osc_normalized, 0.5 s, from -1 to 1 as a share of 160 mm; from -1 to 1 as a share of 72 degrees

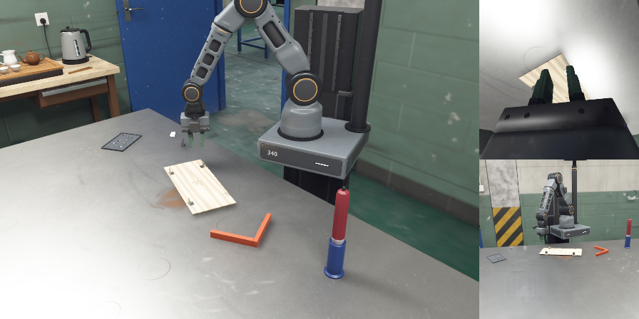R 231 -315 844, 0 1 -100, -54 84 1, 26. Base. Camera 1324 462 1477, -77 -43 -47, -48 88 -2

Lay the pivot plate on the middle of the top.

[-0.365, -0.484, 0.143, -0.001, 0.003, -0.361, 0.45, 0.000, 0.000, 0.000]
